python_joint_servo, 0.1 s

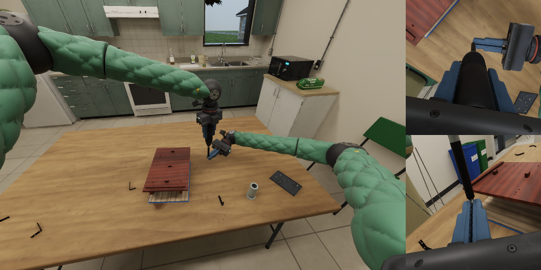R joints 65 47 -87 89 -22 79 -105, 690 -144 925, -57 81 -12, 82 57 0, 2. L joints 114 13 -113 103 -70 70 108, 684 -135 1088, 0 0 -100, 45 -90 0, 36. Torso joints 715. Base. Camera 152 -19 1489, 79 -13 -60, -16 -99 0
right.servo_j([1.142, 0.827, -1.523, 1.560, -0.380, 1.388, -1.827])
right.gripper.move(0.002)
left.servo_j([1.982, 0.227, -1.966, 1.790, -1.226, 1.217, 1.884])
left.gripper.move(0.036)
torso.move(0.715)
base.move(0.000, 0.000, 0.000)

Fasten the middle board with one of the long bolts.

right.servo_j([1.141, 0.827, -1.521, 1.560, -0.377, 1.390, -1.828])
right.gripper.move(0.000)
left.servo_j([1.938, 0.245, -1.916, 1.794, -1.270, 1.260, 1.407])
left.gripper.move(0.000)
